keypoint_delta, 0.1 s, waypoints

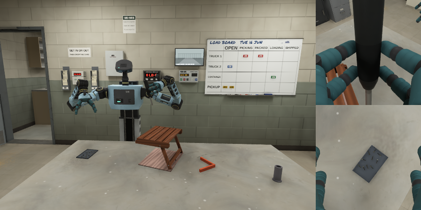R -521 287 1327, 22 87 -44, -89 0 -45, 112, tips 18 -66 131, 19 67 131, -19 65 131, -19 -66 131. L -66 146 1389, -70 34 -62, -66 0 75, 23, tips 19 20 130, 19 -19 130, -19 -19 130, -19 20 130. Base. Camera 625, 0 18 98, 100 0 0

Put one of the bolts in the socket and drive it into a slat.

R501500502499499498499498498t500501500i500500500m500500500 L501499501509500490490500512t500478491i500537479m500537477r500464479 B503493504
